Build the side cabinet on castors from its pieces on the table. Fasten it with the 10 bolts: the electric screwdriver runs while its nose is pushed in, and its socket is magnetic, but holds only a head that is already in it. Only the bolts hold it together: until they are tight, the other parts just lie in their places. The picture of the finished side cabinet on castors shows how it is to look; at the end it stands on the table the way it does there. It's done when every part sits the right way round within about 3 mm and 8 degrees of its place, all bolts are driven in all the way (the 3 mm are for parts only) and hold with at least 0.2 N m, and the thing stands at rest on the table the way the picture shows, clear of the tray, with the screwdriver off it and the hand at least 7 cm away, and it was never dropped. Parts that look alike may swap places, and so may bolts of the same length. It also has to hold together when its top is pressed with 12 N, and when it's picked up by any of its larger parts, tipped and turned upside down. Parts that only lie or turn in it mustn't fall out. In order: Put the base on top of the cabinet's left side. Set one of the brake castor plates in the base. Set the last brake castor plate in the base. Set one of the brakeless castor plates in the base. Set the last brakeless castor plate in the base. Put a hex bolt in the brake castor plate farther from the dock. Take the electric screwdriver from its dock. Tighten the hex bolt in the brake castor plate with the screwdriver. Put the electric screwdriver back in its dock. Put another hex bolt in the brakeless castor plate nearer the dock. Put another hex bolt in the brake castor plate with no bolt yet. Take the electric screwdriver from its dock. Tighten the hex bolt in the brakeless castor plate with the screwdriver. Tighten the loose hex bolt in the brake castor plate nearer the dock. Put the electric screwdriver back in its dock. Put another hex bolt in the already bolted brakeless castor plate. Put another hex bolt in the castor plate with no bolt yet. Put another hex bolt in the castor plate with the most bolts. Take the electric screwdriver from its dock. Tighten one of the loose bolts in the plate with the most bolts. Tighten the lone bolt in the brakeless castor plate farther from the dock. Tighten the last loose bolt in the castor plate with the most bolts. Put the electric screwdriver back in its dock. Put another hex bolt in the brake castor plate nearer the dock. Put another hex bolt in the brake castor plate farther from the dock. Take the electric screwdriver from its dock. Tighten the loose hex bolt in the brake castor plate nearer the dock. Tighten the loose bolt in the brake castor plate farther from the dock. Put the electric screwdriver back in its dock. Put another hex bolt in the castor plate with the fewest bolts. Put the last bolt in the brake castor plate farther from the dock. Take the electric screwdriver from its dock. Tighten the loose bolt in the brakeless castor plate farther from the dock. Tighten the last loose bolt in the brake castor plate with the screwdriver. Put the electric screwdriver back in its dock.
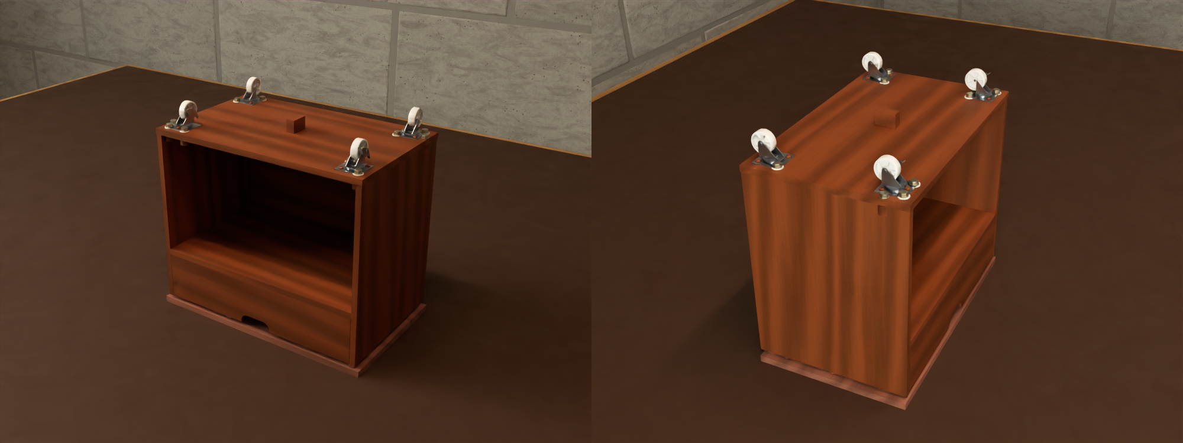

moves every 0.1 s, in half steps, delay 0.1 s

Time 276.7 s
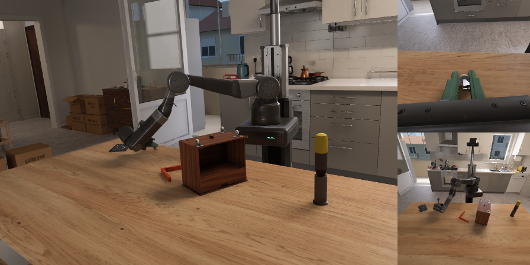C512 R432614696544547577586501449017e474526649

hold
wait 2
R502498501502500501515
hold
hold
